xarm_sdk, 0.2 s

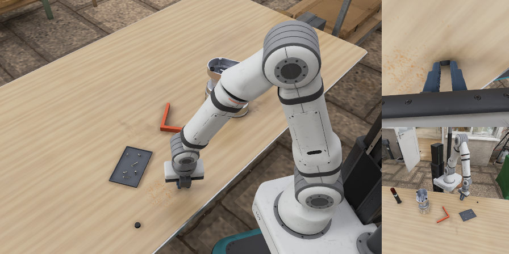R 368 -186 785, -2 -15 -99, -99 16 0, 16. Base. Camera 508 372 1679, -19 -65 -74, -96 27 1
arm.set_servo_cartesian([367.7, -186.1, 784.7, -179.8, -8.8, -99.2])
arm.set_gripper_position(127)
base.move(0.0, 0.0, 0.0)

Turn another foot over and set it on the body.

arm.set_servo_cartesian([367.8, -185.5, 783.2, -180.1, -16.3, -99.6])
arm.set_gripper_position(108)
